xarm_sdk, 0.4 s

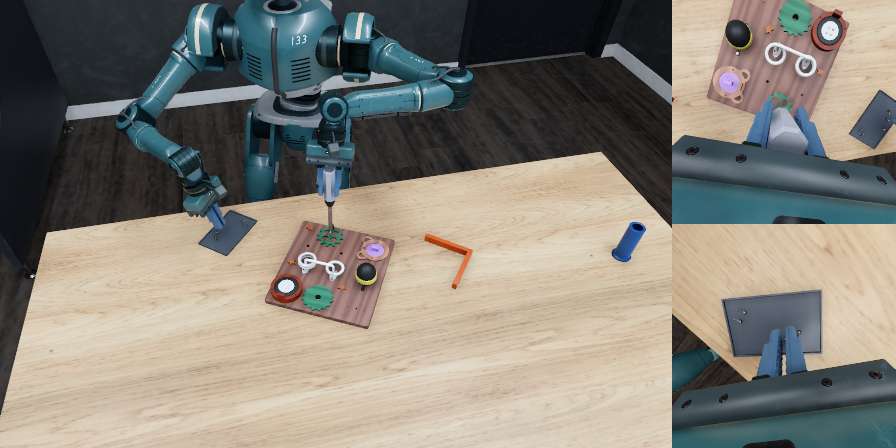R 464 -108 59, 0 25 -97, 98 -19 -4, 6. L 443 191 194, 34 0 -94, 0 -100 0, 28. Base. Camera 1373 361 1044, -69 -11 -72, -15 99 -1
right.set_servo_cartesian([464.2, -108.1, 58.5, -177.4, -14.0, 78.5])
right.set_gripper_position(48)
left.set_servo_cartesian([443.0, 191.1, 194.5, -179.9, -19.7, 0.0])
left.set_gripper_position(214)
base.move(0.0, 0.0, 0.0)

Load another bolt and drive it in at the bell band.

right.set_servo_cartesian([453.8, -132.4, 53.2, -179.9, -0.4, 76.3])
right.set_gripper_position(63)
left.set_servo_cartesian([442.5, 189.9, 187.9, -179.9, -19.7, 0.0])
left.set_gripper_position(3)
base.move(0.0, 0.1, 0.0)
